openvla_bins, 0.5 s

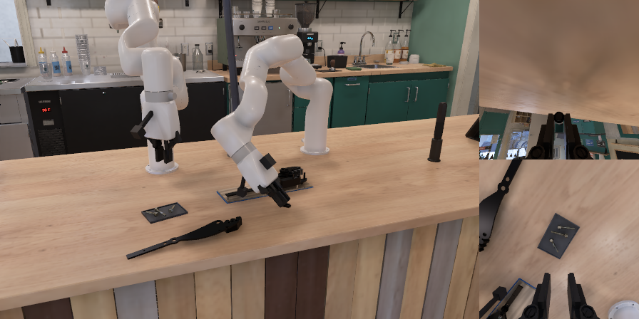R -214 -18 1074, 1 95 32, -88 -14 45, 21. L 117 108 1099, 64 77 -9, 46 -29 84, 12. Camera 1268, -1 -95 -32

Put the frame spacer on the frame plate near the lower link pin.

94 134 138 129 128 129 61 124 104 126 153 153 124 0
